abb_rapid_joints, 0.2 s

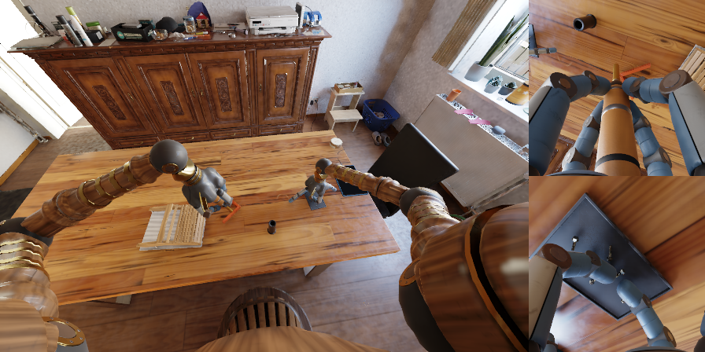R joints 57 58 -108 73 62 -66 21, 664 -390 9, 0 0 -100, 99 13 0, 9, tips 0 -14 163, 146 0 158, 0 14 163, -146 0 157. L joints 56 65 -89 139 71 -94 50, 478 100 390, 9 -25 -97, -85 48 -20, 23, tips 0 22 178, 23 -1 179, -1 -20 179, -20 -1 179. Torso joints 510. Base. Camera 112 -12 988, 61 -9 -79, -14 -99 0
T_ROB_R: MoveAbsJ [56.8,58.1,-108.5,73.5,61.9,-65.7,20.6], vmax, fine, tool0;
T_ROB_R: g_MoveTo 8.9;
T_ROB_R: Set_thumb [0.0,-14.4,163.0];
T_ROB_R: Set_index [145.6,-0.1,158.0];
T_ROB_R: Set_middle [0.0,14.2,162.6];
T_ROB_R: Set_ring [-146.4,-0.4,157.1];
T_ROB_L: MoveAbsJ [55.6,64.9,-89.1,139.2,70.7,-94.3,49.6], vmax, fine, tool0;
T_ROB_L: g_MoveTo 23.3;
T_ROB_L: Set_thumb [0.0,22.5,177.9];
T_ROB_L: Set_index [22.8,-0.9,178.8];
T_ROB_L: Set_middle [-0.6,-20.4,178.8];
T_ROB_L: Set_ring [-20.3,-0.6,178.5];
Set_torso [510.2];
Set_base [0.0,0.0,0.0];

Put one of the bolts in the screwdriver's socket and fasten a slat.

T_ROB_R: MoveAbsJ [56.5,57.6,-108.5,72.6,61.6,-65.2,20.3], vmax, fine, tool0;
T_ROB_R: g_MoveTo 9.3;
T_ROB_R: Set_index [145.9,-0.1,157.7];
T_ROB_R: Set_middle [0.0,14.4,162.8];
T_ROB_R: Set_ring [-147.0,-0.4,157.2];
T_ROB_L: MoveAbsJ [55.5,65.0,-89.0,139.2,70.8,-94.3,49.7], vmax, fine, tool0;
T_ROB_L: g_MoveTo 8.6;
T_ROB_L: Set_thumb [-3.0,1.5,164.9];
T_ROB_L: Set_index [-10.2,-2.6,157.8];
T_ROB_L: Set_middle [0.3,9.7,159.8];
T_ROB_L: Set_ring [9.7,-3.3,159.5];
Set_base [0.0,-0.1,0.0];
